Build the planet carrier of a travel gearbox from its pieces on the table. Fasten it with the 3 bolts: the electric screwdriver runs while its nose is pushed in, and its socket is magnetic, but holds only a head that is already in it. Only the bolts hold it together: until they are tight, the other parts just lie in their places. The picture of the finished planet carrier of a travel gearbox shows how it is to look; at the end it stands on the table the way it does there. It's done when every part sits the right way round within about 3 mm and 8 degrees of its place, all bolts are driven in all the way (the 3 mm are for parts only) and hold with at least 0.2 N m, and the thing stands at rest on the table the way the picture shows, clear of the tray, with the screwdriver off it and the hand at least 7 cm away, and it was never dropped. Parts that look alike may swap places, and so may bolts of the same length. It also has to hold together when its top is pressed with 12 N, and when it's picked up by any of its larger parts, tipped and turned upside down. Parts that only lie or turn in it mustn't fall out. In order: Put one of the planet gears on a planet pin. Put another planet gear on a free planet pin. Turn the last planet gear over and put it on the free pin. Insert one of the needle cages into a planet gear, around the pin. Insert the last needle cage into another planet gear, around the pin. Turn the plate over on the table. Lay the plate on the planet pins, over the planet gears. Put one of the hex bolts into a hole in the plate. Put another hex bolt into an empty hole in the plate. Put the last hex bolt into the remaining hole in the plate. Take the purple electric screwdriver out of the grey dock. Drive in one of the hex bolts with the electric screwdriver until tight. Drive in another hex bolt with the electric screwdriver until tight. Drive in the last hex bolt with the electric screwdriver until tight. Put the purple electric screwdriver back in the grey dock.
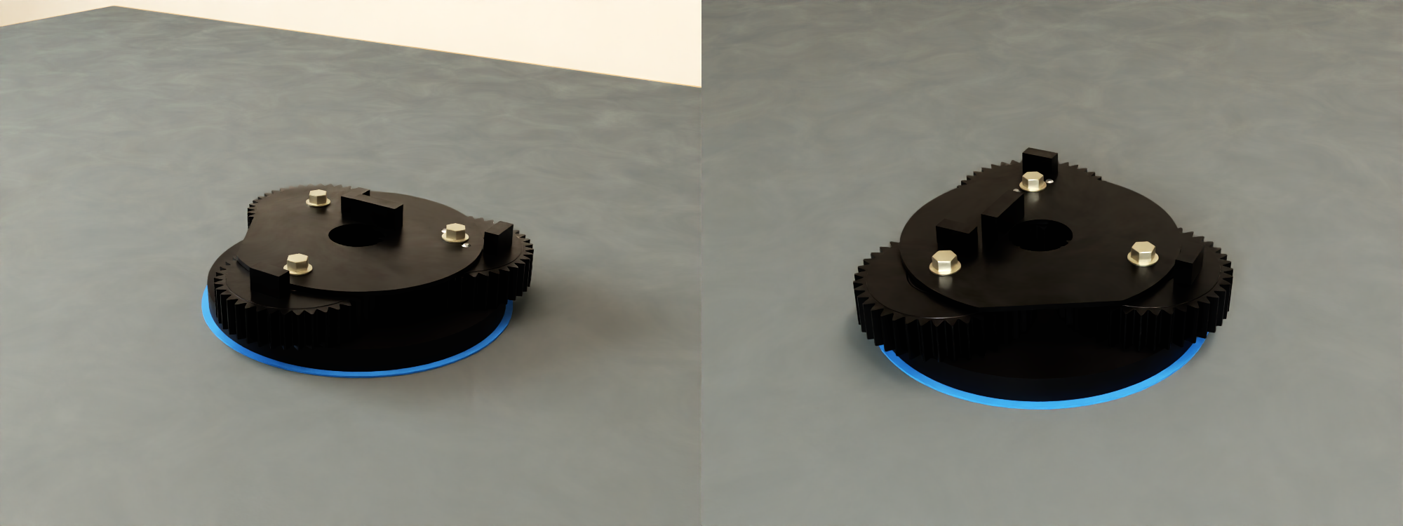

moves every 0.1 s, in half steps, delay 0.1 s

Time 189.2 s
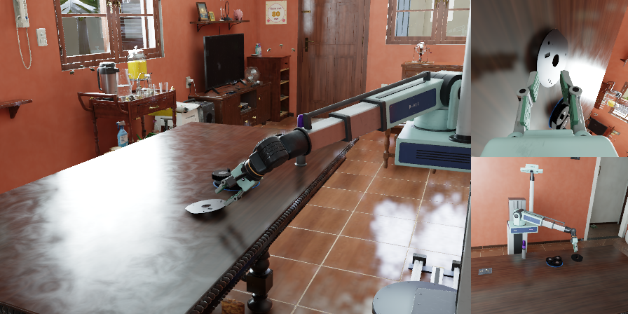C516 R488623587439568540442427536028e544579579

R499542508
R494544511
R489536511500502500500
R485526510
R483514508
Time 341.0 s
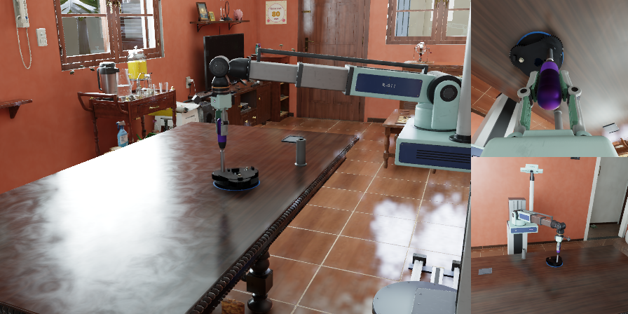C516 R483589666500600502456498590033e508535665

R500510498
hold
hold
hold
hold
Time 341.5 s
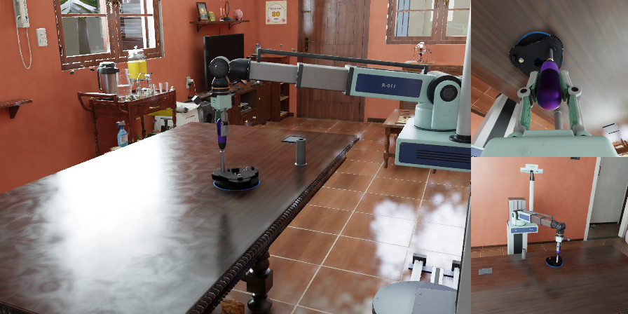C516 R483590666500600502455498589033e509536665

R500508498
hold
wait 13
R498506498
R500494498
R501482496
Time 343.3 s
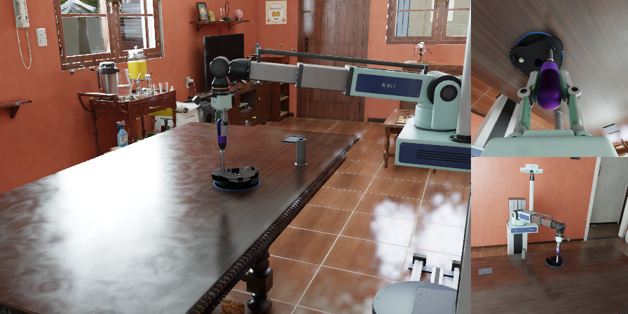C516 R483590665500600502456498590033e509536664

R510472487
R519468474
R541466451
R557472433
R566484426
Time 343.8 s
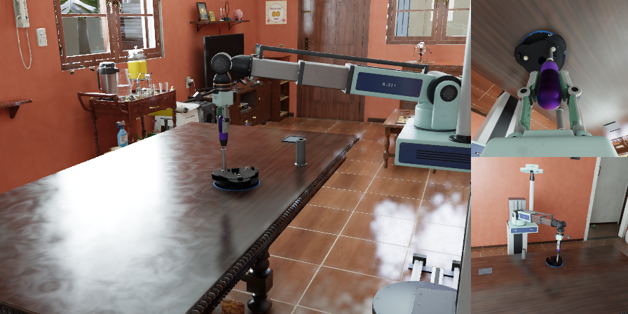C516 R487585661500600501456499590033e513531660

R568492426
R558502443
R540510459498500498500
R523514477
R510514487
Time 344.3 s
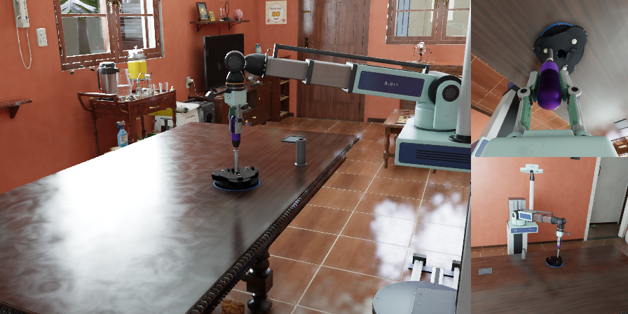C516 R498585649500600501456499590033e523532651

R503512492
R501510496
R502508498
R500512498
R500514498
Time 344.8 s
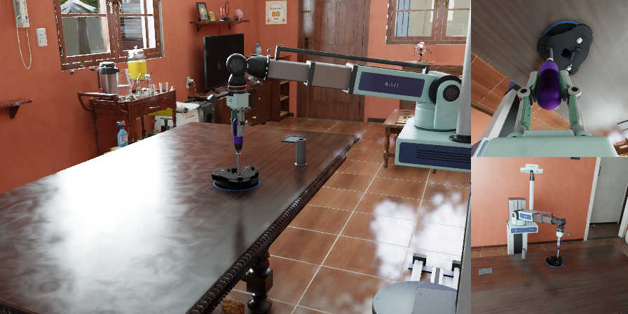C516 R498587648500600501456499590033e523533650

R500516498
R500514500
hold
hold
hold
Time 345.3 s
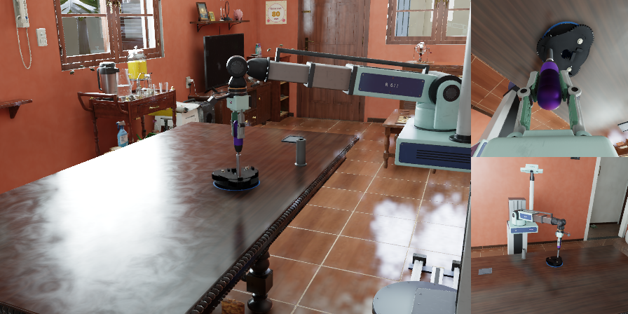C516 R498588648500600501456499590033e523534650

hold
hold
hold
hold
R500506498
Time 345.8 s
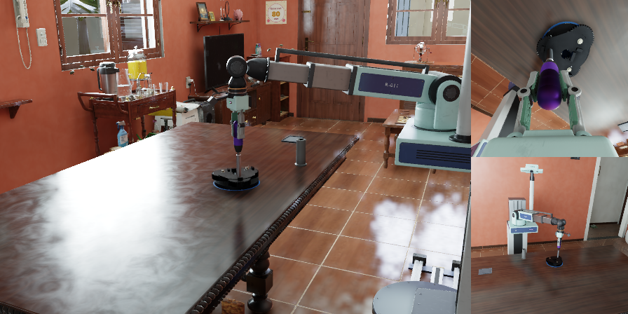C516 R498588648500600501456499590033e523534650

R500508498
hold
R500508500
R500508500
R500508500
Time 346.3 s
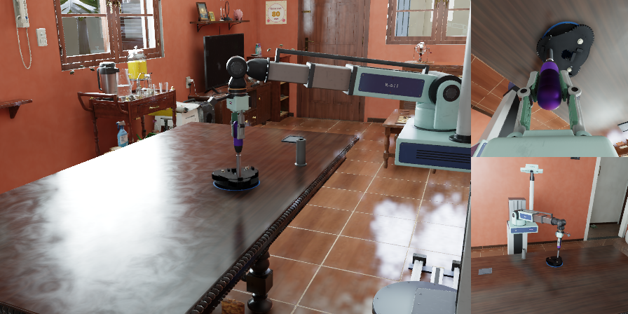C516 R498589648500600501456499590033e523535650

hold
R500508500
R500508500
hold
R500508500
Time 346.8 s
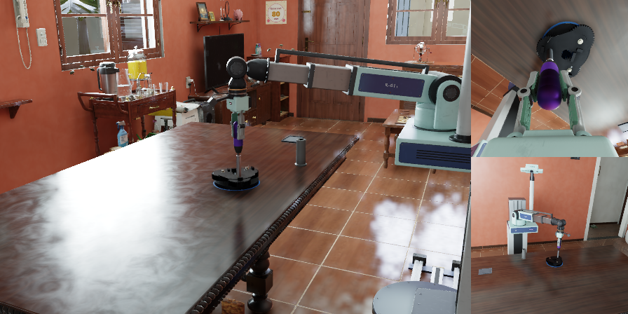C516 R498589648500600501456499590033e523535650

R500508498
R500508498
R500508498
R500508500
R500508500
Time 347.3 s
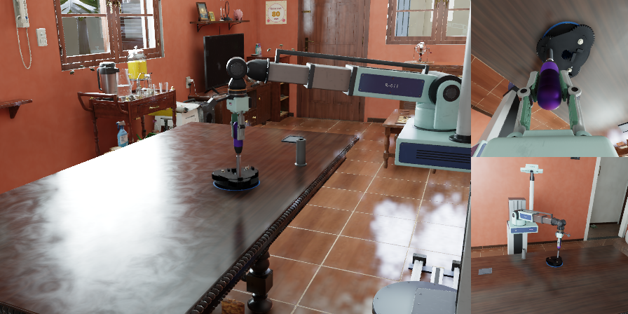C516 R498589648500600501456499590033e523535650

R500510500
hold
hold
hold
R500508498
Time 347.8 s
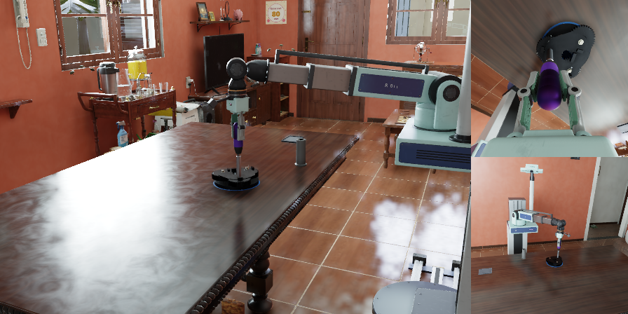C516 R498590648500600501456499590032e523536650

hold
R500510498
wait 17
R500500500
R500488500
R503476506
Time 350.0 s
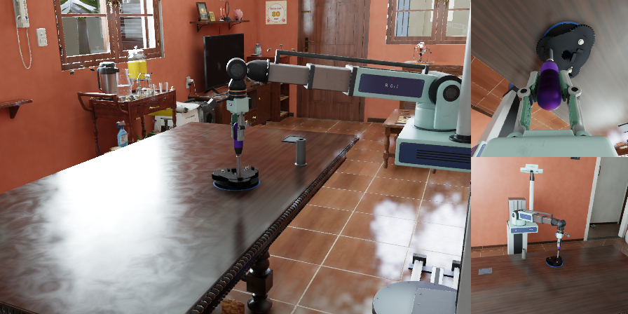C516 R498589648500600501456499590032e523535650

R508468519
R517464543
R527466572
R530478593
R533490601
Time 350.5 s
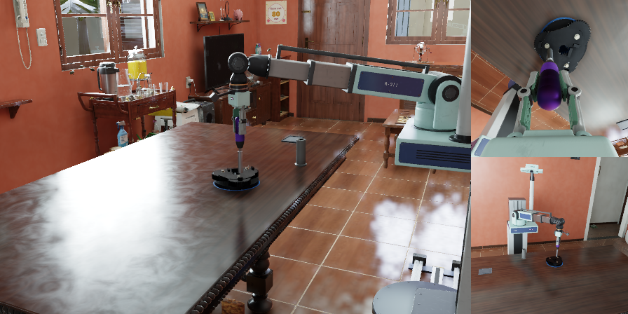C516 R501584657501600501456500590032e526531658

R531500591
R523508570
R514512544
R509514523
R505514509
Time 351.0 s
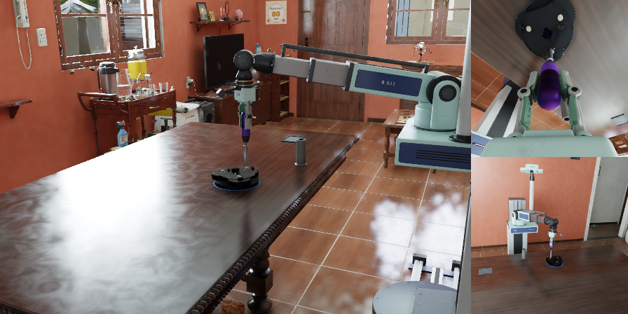C516 R505585670501600501456500590032e530532669

R504512503
R502510500
R500510500
R500510500
R500508500
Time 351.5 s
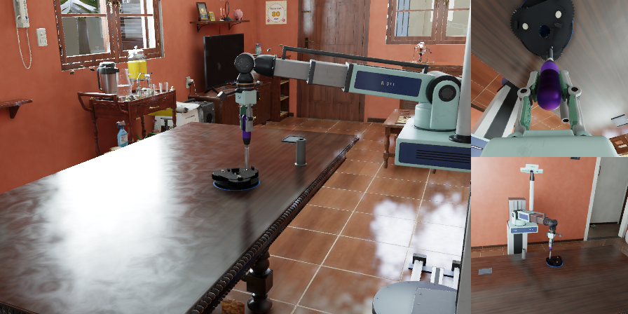C516 R506588670501600501456500590032e530534669

R500508500
hold
hold
hold
hold
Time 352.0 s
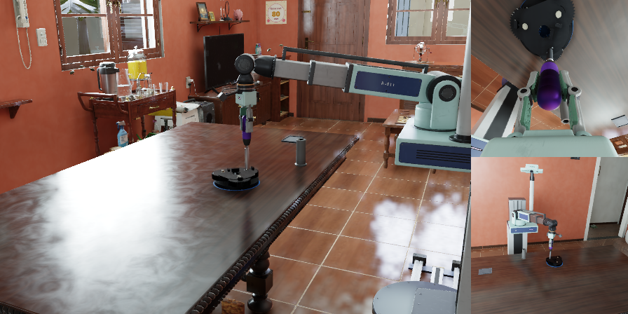C516 R506588670501600501456500590032e530534669

hold
hold
hold
R500506500
R500508500
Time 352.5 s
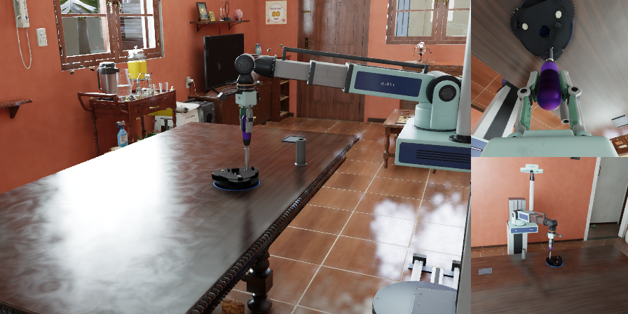C516 R506588670501600501456500590032e530535669

hold
R500508500
R500508500
hold
R500508500
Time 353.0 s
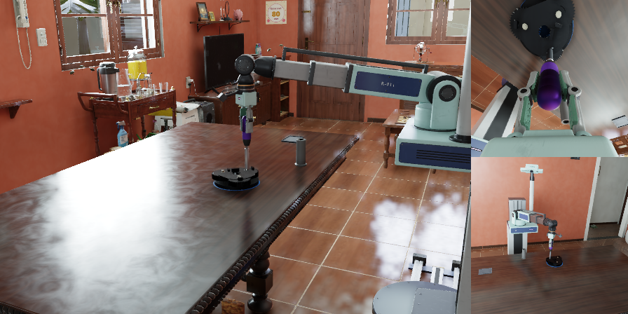C516 R506589670501600501456500590032e530535669

hold
R500508500
hold
R500508500
R500508500
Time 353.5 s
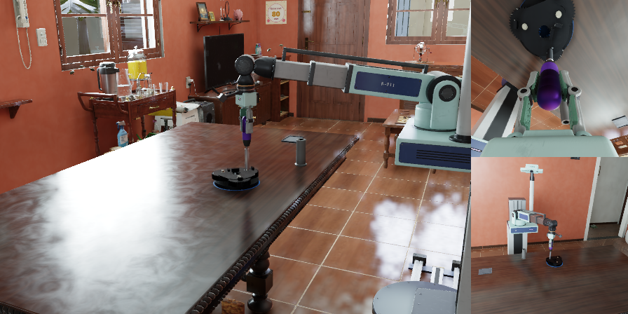C516 R506589670501600501456500590032e530535669

R500508500
R500508500
R500508500
R500508500
R500508500
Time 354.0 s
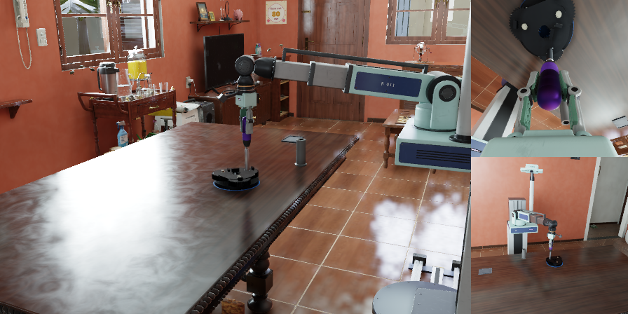C516 R506589670501600501456500590032e530536669

R500510500
hold
hold
hold
R500508500502502500500
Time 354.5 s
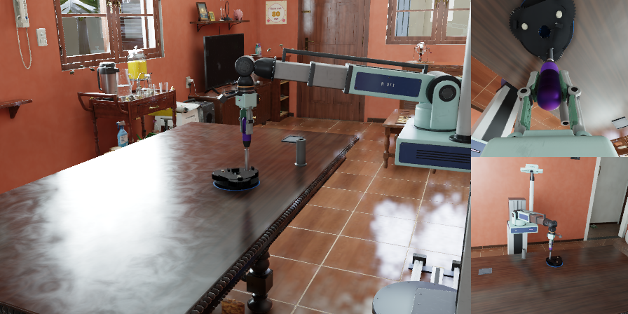C516 R506590670501600501455500589032e530536669

hold
R500510500
hold
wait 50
R500506502
R500490500
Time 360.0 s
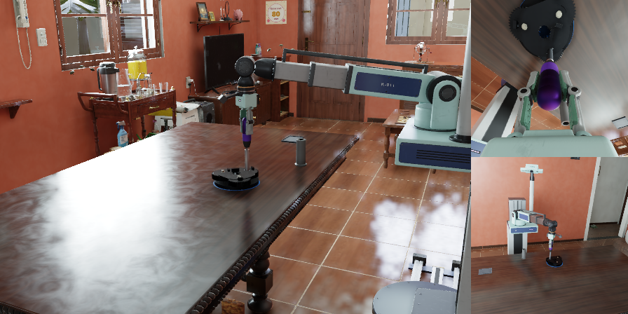C516 R506590670500600501455499589032e531536669

R504470503
R520450515
R540438531
R566434551
R583446561
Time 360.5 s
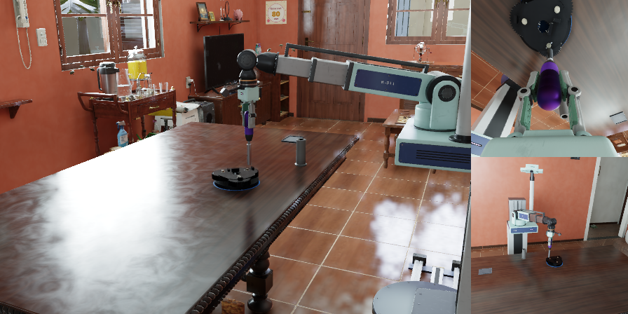C516 R510582674500600501455499589032e535529671

R597454573
R608460581
R614462585
R616462588
R616458586
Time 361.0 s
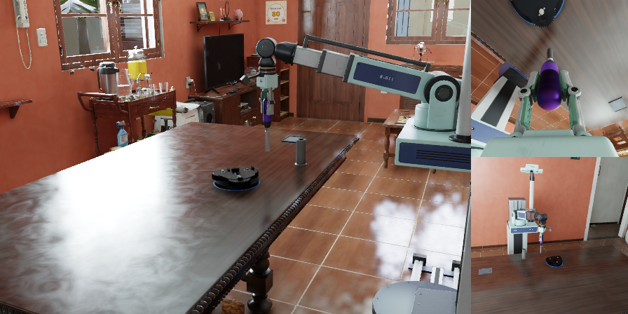C516 R530574689500600501455499589032e554523684

R616458586
R614462585
R610470583
R603478580
R591488574
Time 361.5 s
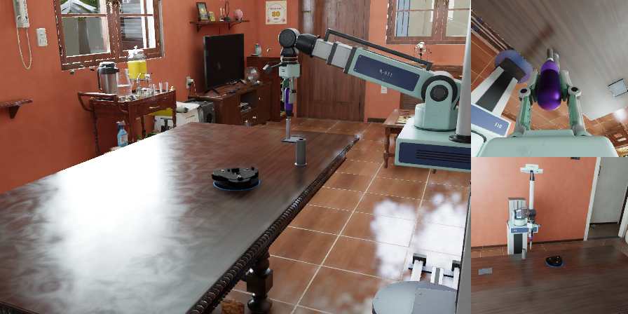C516 R553567706500600501456499590032e573518696

R569506559
R547526540
R525542521
R511550509
R506552503
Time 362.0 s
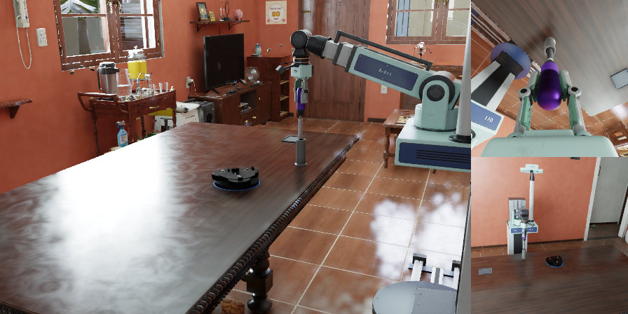C516 R561572713501600501455499590032e582522702

R502556500
R502570498
R500584500
R502594500
R502594500
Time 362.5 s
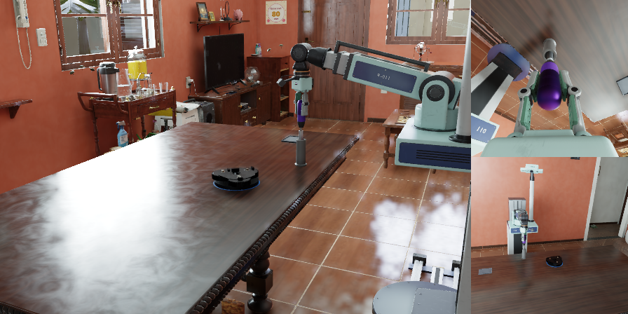C516 R561586713501600501455499589032e582534702

R502578500
R502558500
R500534500
hold
hold
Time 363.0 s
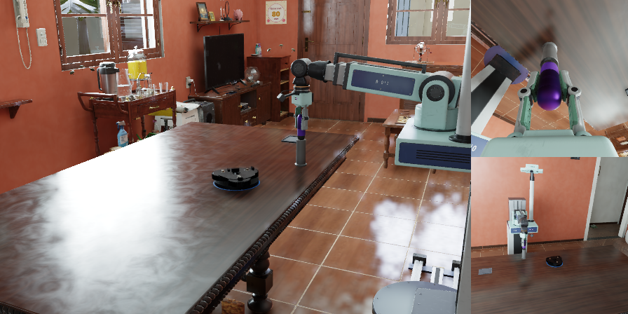C516 R561597713501600501455499589032e583543702

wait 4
R500504502500500500524
hold
hold
R500502500
hold
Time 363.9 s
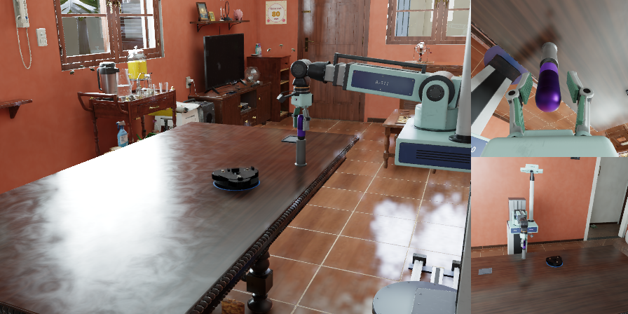C516 R561598713501600501455500589057e583543702

hold
R500492500
R500476498
R500456498
R501436496
R498422498
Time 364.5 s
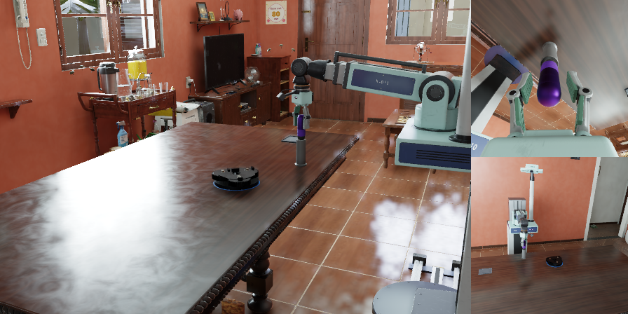C516 R561594713501600501455499589056e583539702

R498412500
R498416502
R498432502
R500452502
R500474502
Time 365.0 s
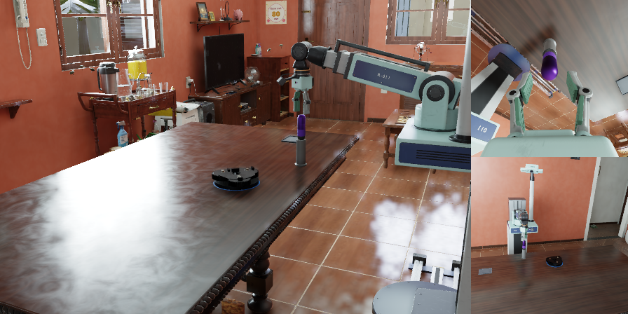C516 R561579713501600501455499589056e582527702

hold
hold
hold
hold
hold
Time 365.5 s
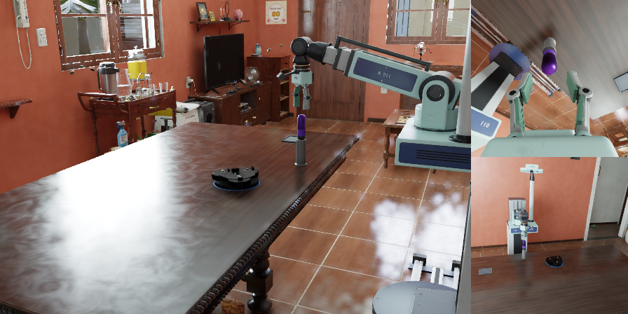C516 R561576713501600501455500590056e582526702

hold
hold
hold
hold
hold
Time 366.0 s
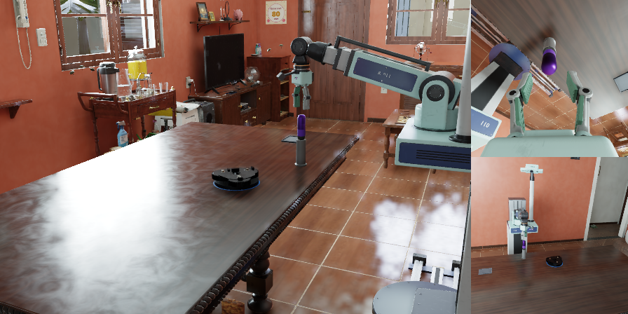C516 R561576713501600501455500590056e582526702

done
